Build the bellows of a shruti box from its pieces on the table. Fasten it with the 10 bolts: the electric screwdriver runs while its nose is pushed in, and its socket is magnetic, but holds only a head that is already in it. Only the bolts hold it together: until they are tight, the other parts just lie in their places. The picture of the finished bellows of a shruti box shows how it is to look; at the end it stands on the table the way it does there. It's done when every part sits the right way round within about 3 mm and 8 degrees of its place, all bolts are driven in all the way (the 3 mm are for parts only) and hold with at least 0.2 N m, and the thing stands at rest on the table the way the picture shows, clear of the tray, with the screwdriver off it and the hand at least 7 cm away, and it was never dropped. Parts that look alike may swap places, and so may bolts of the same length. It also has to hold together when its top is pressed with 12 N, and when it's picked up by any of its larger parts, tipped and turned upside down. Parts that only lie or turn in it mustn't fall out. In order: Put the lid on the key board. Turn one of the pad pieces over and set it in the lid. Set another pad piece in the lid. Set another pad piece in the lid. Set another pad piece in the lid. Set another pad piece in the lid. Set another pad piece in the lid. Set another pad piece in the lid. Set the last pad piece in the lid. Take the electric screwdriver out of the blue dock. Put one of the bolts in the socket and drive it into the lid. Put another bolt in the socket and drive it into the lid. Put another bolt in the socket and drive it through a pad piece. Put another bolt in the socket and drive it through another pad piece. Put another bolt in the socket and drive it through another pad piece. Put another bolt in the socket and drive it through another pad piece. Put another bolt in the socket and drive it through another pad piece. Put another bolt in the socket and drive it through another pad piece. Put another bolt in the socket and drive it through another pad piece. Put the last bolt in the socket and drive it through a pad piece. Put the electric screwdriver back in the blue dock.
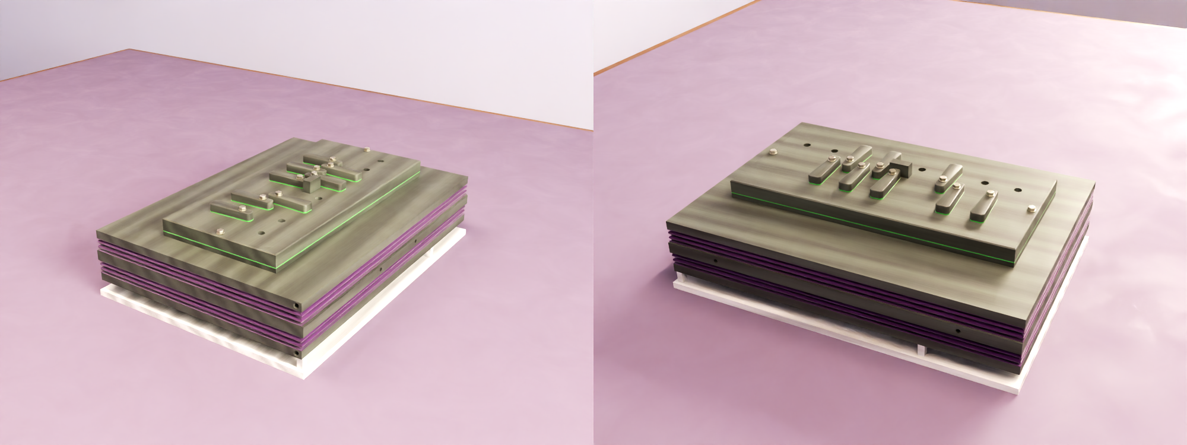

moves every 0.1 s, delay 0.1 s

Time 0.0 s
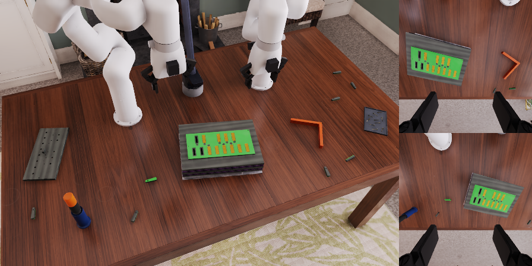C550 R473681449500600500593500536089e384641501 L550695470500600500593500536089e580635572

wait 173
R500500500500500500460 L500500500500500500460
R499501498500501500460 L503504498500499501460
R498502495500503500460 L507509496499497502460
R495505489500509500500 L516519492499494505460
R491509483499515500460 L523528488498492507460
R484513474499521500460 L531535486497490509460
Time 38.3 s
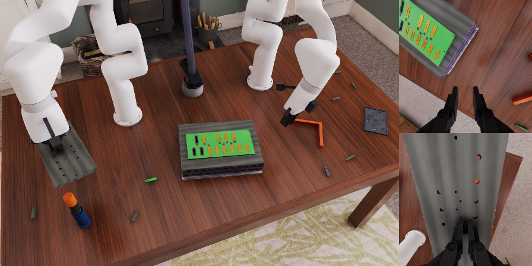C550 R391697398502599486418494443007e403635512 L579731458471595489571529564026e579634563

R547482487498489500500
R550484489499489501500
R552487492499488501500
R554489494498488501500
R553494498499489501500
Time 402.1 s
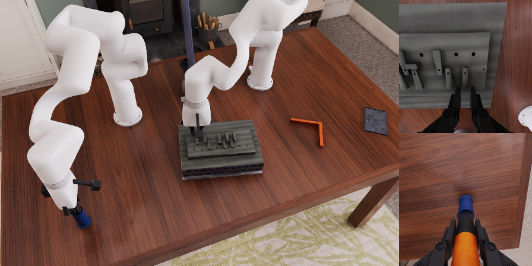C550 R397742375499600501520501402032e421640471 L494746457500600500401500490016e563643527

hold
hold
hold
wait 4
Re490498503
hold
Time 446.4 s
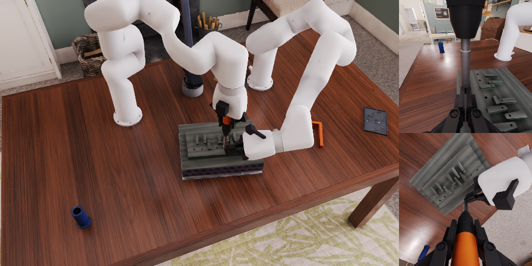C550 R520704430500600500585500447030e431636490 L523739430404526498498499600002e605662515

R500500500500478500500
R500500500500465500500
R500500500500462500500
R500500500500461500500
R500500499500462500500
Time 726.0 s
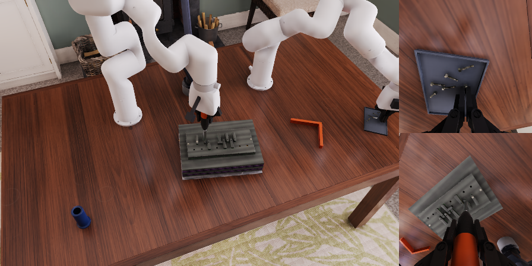C550 R501720450502600498414503550029e414634509 L699770500498599485599500485002e606662516

R498506501
hold
R498506501
hold
hold
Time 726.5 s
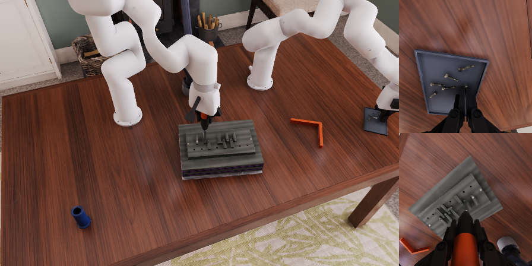C550 R501720450502600498414502550029e414634509 L699770500498599485599500485002e606662516

hold
hold
hold
Re505500503
hold
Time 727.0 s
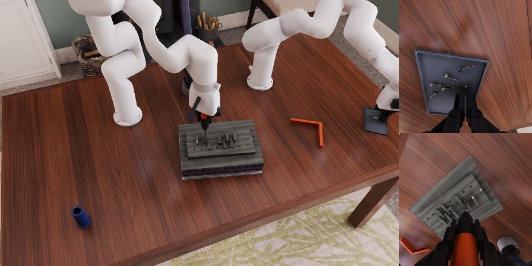C550 R501720450502600498414502550029e414634509 L699770500498599485599500485002e606662516

hold
hold
hold
hold
hold
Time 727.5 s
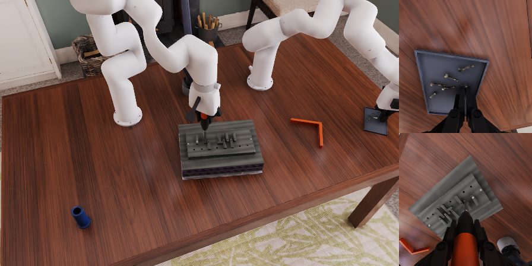C550 R501720450502600498414502550029e415634510 L699770500498599485599500485002e606662516

hold
hold
hold
hold
hold
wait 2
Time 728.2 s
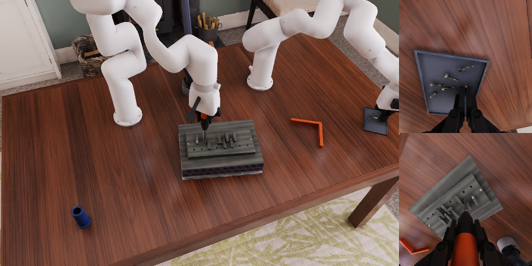C550 R501720450502600498414502550029e415634510 L699770500498599485599500485002e606662516

hold
hold
hold
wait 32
R498506501
hold
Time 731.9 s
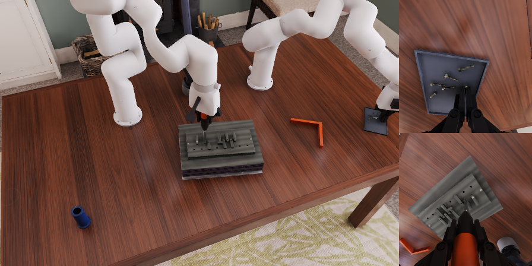C550 R501720450502600498414502550029e415634510 L699770500498599485599500485002e606662516

hold
hold
R498506502
hold
hold
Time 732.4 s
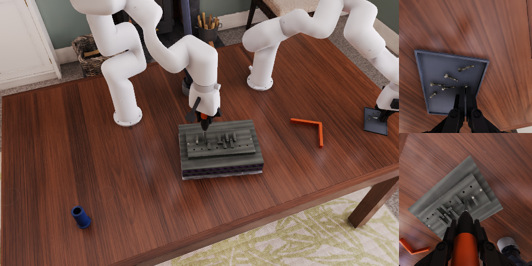C550 R501720450502600498414502550029e415634510 L699770500498599485599500485002e606662516

R497506501
hold
hold
R498506501
hold
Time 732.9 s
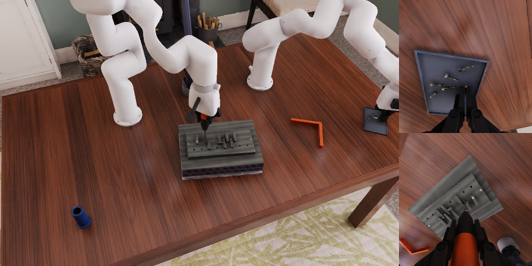C550 R501721450502600498414502550029e415634510 L699770500498599485599500485002e606662516

hold
hold
R497506502
hold
hold
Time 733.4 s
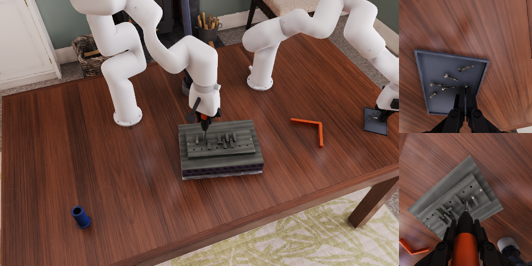C550 R501721450502600498414502550029e415634510 L699770500498599485599500485002e606662516

R498506501
hold
hold
R498506501
hold
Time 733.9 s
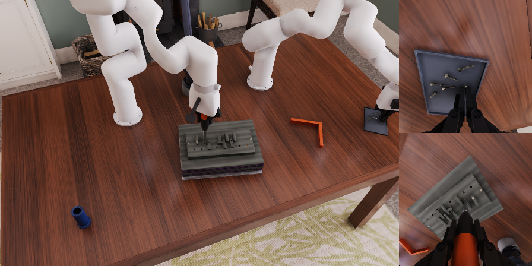C550 R501721450502600498414502550029e416634510 L699770500498599485599500485002e606662516

hold
R497506502
hold
hold
hold
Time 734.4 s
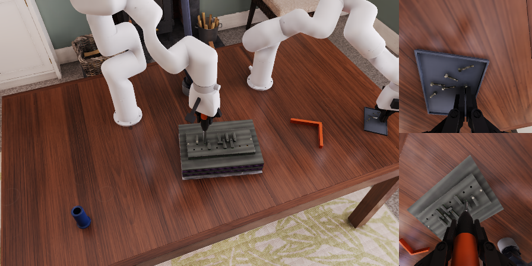C550 R501721450502600498414502550029e415634510 L699770500498599485599500485002e606662516

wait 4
R498507501
hold
hold
hold
R497506502
hold
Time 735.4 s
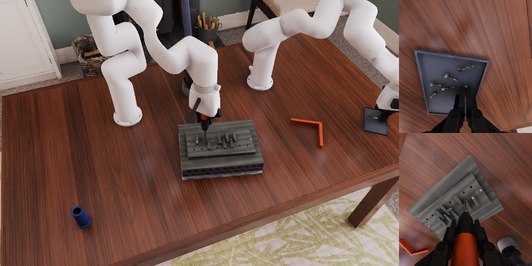C550 R502721450501600499414502550029e416634510 L699770500498599485599500485002e606662516

hold
hold
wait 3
Re505500501
hold
hold
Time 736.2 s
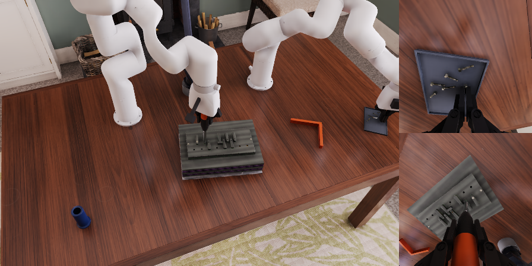C550 R501721450502600498414502550029e416634511 L699770500498599485599500485002e606662516

hold
hold
hold
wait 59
R498506501
R498505501 L500497500
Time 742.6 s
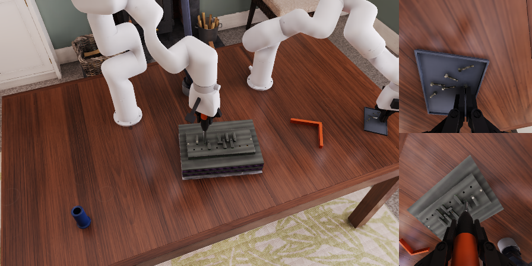C550 R501721450502600498414502550029e416634511 L699770500498599485599500485002e606662516

R499504501 L499494500500501500500
R500501501 L496487499499503500500
R501498500 L490483496498506501500
R502493499501499501500 L482480492497513501500
R505488497501497500500 L472481488496519501500
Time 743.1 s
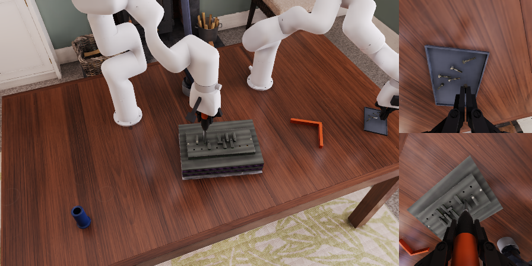C550 R502720450500600499414501550029e417634510 L696764499496598483598500479002e604659518

R511480492500491500500 L464484485494524501500
R517478487500485500500 L460487484492527501500
R522478484500479501500 L456489484492528501500
R525478482500475500500 L455490483491527501500
R528478480500473500500 L454490484490528500500
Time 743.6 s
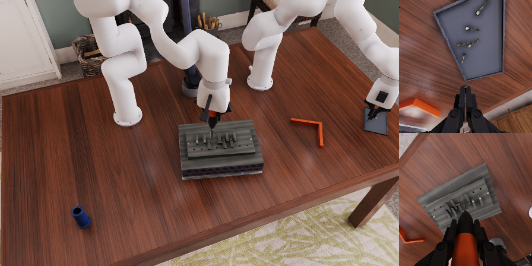C550 R510711444500600499404500527029e420634505 L676757491486596475579495439002e595648526

R528480479500473500500 L456492488490527500500
R526483481500477500500 L457490486489527499500
R522486485500482500500 L458490486488526499500
R515490491500488500500 L458489485487526498500
R508494495500494500500 L457491485487525498500
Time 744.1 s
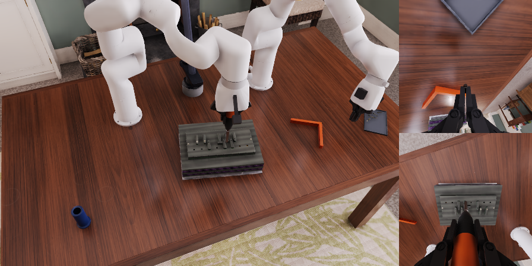C550 R523702435500600500401500487029e430636491 L654752483474590466541478411002e588640538

L458492485486525497500
L458493487486524496500
L458493485485524496500
L458493484484524496500
L458493484484523496500
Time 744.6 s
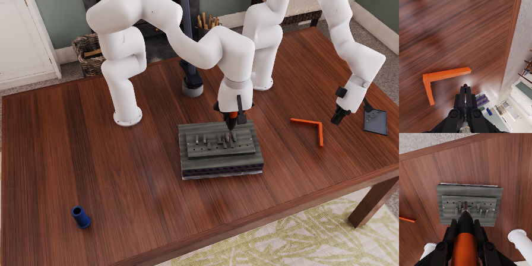C550 R524701435500600500401500484029e432636489 L632748475463583458497454411002e582636547

L457494485483522495500
L456494485482522494500
L455494485482522494500
L456494484482521494500
L457496485481521493500
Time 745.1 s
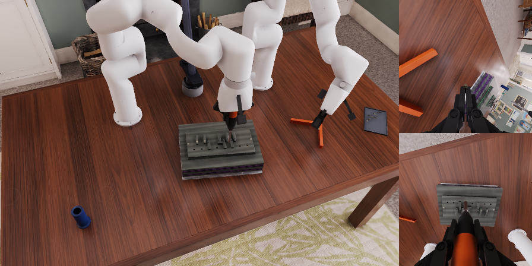C550 R524701435500600500401500484029e432636489 L609745467453573451460432438002e578634553

L456496486480520493500
L457496486479519493500
L457495486479518492500
L455495485478518492500
L457494483478517491500
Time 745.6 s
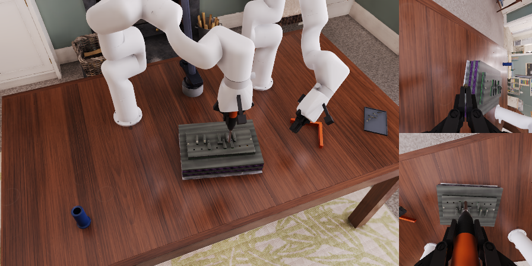C550 R524701435500600500401500484029e432636489 L586742459444561445435426483002e576634555

R500499500 L455496482478517491500
L456495482477516491500
L456496484477515491500
L457497485477514491500
L456497485476514490500
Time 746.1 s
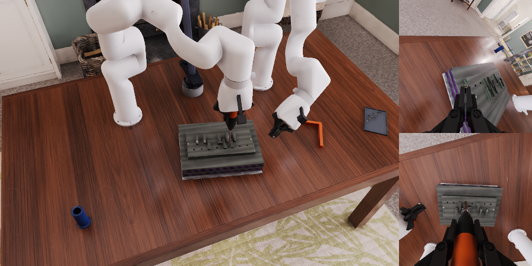C550 R524701435500600500401500484029e432636489 L564740450436548440426441532002e574634552

L458497485475512490500
L456497485475512490500
L456498485475511490500
L458498485476510490500
L460500485478508491500
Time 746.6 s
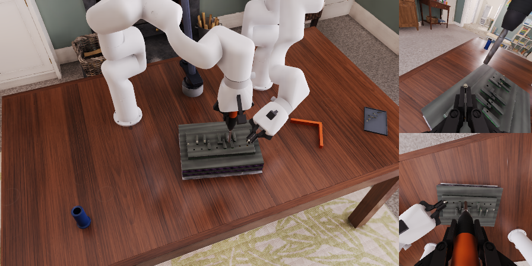C550 R524701435500600500401500484029e432636489 L542739441430534437429477566002e571636544

L465501485482506493500
L474502486489504496500
L482501489494502498500e491505488
L490500492
L495500497
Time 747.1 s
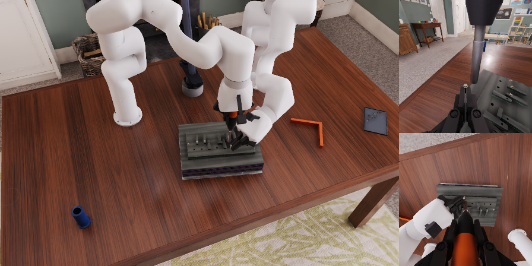C550 R524701435500600500401500484029e432636489 L527739435427526437434499575002e567638535

L500500498
hold
hold
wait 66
R500499499
R501500497
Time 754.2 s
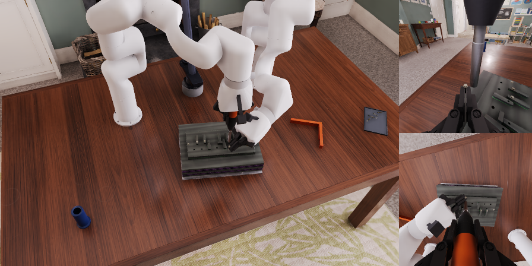C550 R524701435500600500401500484029e432636489 L526739434427526436434499575002e566639534

R501501495
R500502494
R500501494
R501500494499500499500
R501502496
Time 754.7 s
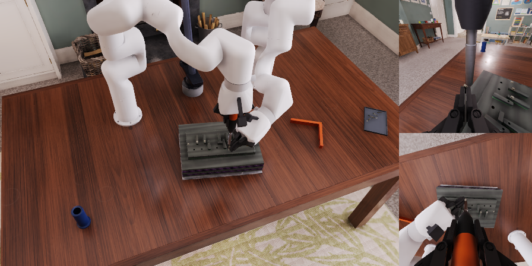C550 R524702433500600500401500484029e433637488 L526739434427526436434499575002e566639534

R500503499
R500503500
R500502500
R500501500
R500502501
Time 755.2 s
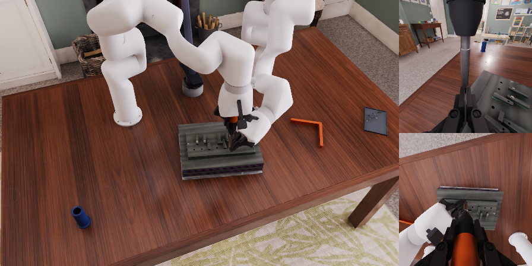C550 R524704431501600499401501484029e433637488 L526739434427526436434499575002e566639534

hold
R500502500 L500499500
hold
R500499500 L500499500
hold
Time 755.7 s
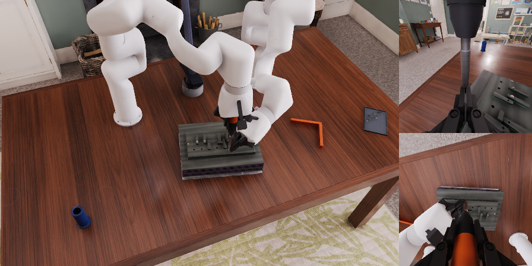C550 R524704431501600499401501484029e433637488 L527740434428526436434499575002e566639534

hold
hold
L500500500
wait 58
R500499500500504500500
R500499501500511500500
R500500501500506500500
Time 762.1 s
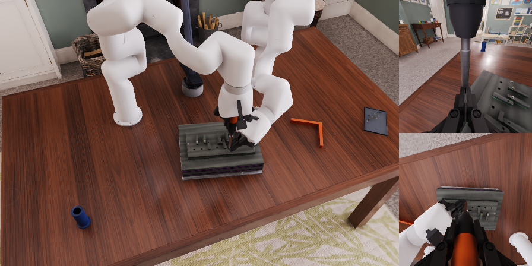C550 R524704431501600499401500486029e433637488 L526739434427526436434499575002e566639534

R499500501500487500500
R499501500500471500500
R499500500500464500500
R500500500500462500500
R500500500500461500500
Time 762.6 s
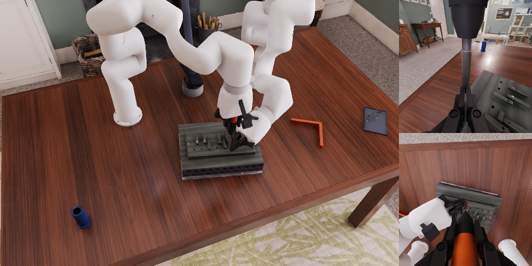C550 R524704432501600499406501467029e432636488 L526740434427526436434499575002e566639534

R500500500500462500500
R500500500500461500500
R500499500500462500500
R500498500500461500500
R500499499500470500500
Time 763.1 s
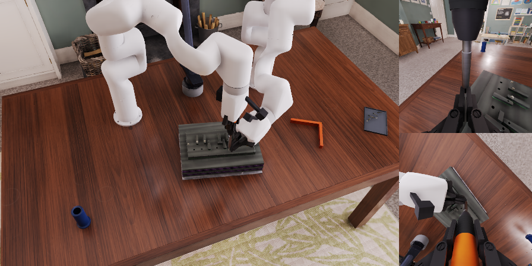C550 R524704432502600500455500411029e432636488 L526739434427526436434499575002e566639534

R500499499500488500500
R500500499500503500500
R500500500500508500500
R500500500500506500500
R500499500
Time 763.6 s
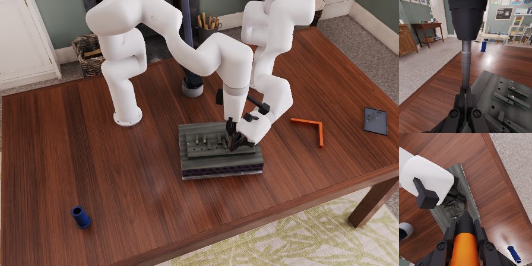C550 R524705431502600500475501403029e432637487 L527739434428526436434499575002e566639534

R500498500
hold
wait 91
L500501500500500500510
hold
hold
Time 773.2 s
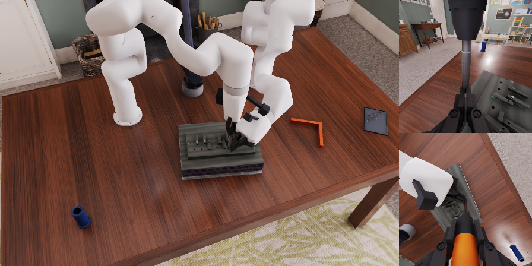C550 R524705431502600500472501404029e432637487 L526739434427526436434499575004e566639534

hold
hold
L502499501
L506499504500500499500
L514500508501500498500
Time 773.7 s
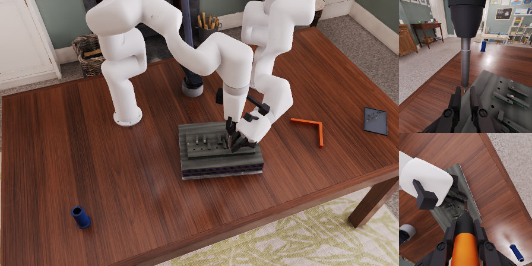C550 R524704431502600500472501404029e432637487 L527740434427526436434499575016e566639534

R499500501 L523500513501500496494
R494501505 L536498517501500493500
R488502511 L544498519502501490500
R479506520 L551498517502502487500
R471509527 L552501518503502486500
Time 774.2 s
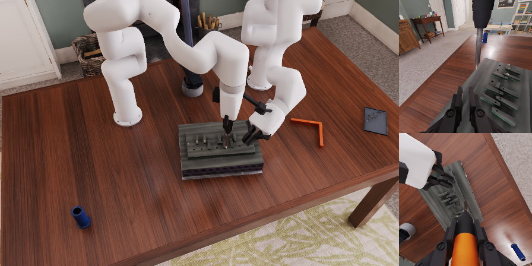C550 R521705435502600500472501404029e430636490 L543739442431536437434506575010e570636543

R467510530500501501500 L553503518503502485500
R470510526 L549505519504503486500
R476513521500500501500 L551505519504503485500
R486513513 L551504519504503485500
R493510507 L552505520504503485500
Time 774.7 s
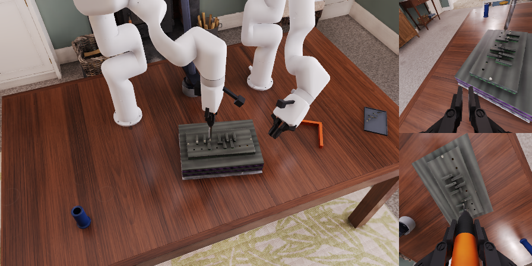C550 R507711446501600500471500404029e419634507 L567741451439554442440516578010e574634554

R498506502 L552506521504504486500
R500502500 L551508521504504486500
L553508520505504486500
L553507521505505486500
L555505521505505486500
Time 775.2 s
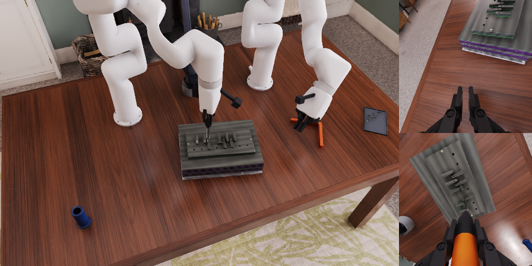C550 R505714448501600500471500404029e418634509 L596744464453574451452525584010e575634559

L551507521505505487500
L552507520506505486500
L552509521506505487500
L553508520506505487500
L554509522506505487500
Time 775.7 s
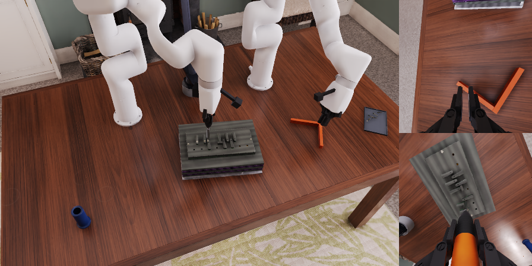C550 R505714448501600500471500404029e418634509 L623748475468587462466527590010e578634556

L553507521506506487500
L552507521507505487500
L552507519507506487500
L552510519508506488500
L552512519508506488500
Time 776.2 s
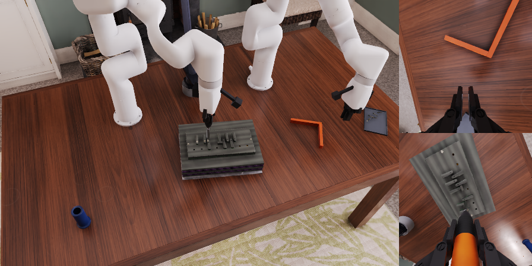C550 R505714448501600500471500404029e418634509 L648752485484595474479523595010e583636548

L551510519507506488500
L553508521507506488500e513511476
L552508521508506488500
L547510518509506489500
L547514517508505490500
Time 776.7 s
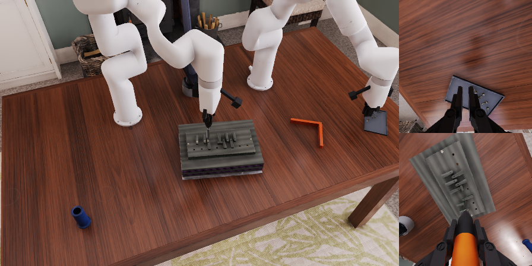C550 R505714448501600500471500404029e418634509 L677757497504599490495510599010e590641535

L542516515507505491500e522516485
L529517511505504493500e520512493
L518514506503502495500
L508511503502501497500e509504501
hold
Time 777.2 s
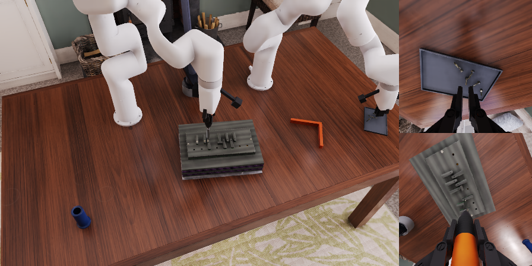C550 R505714448501600500471500404029e418634509 L694765503515599499503500600010e600649528

L500501501
R500499500
hold
hold
L500500500
hold
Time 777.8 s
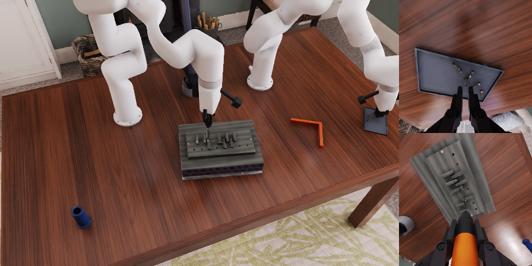C550 R505714448501600500471500404029e418634509 L694766503516599500503500600010e601649529

hold
hold
hold
hold
hold
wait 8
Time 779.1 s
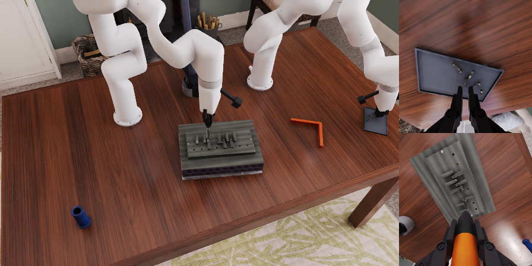C550 R505714448501600500471500404029e418634509 L694766503516599500503500600010e601649529

hold
hold
hold
hold
hold
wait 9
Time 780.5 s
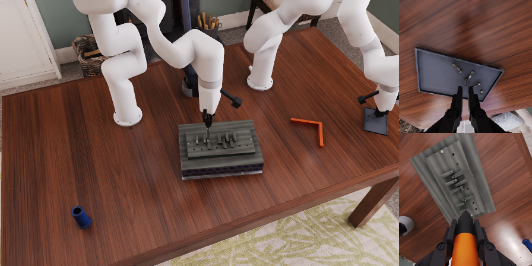C550 R505714448501600500471500404029e418634509 L694766503516599500503500600010e601649529

hold
hold
L500501500
L501502501500500501500
L501504501
L501505501
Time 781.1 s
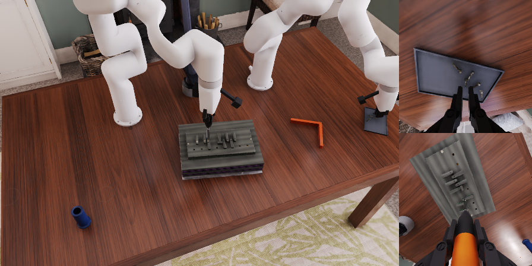C550 R505714448501600500471500404029e418634509 L694766504515599500503500600010e602649529

L499507499
L500506501
L500506501
L500506501
L499505499
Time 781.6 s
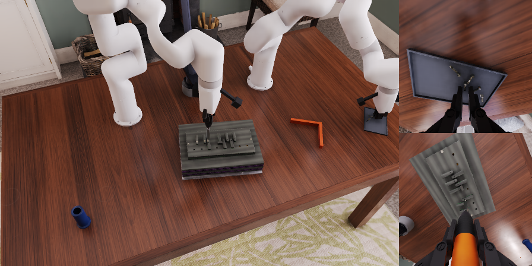C550 R505714448501600500471500404029e418634509 L694769504515599500503500600010e603650528

L500504499
L500504500
L500500500
hold
hold
hold
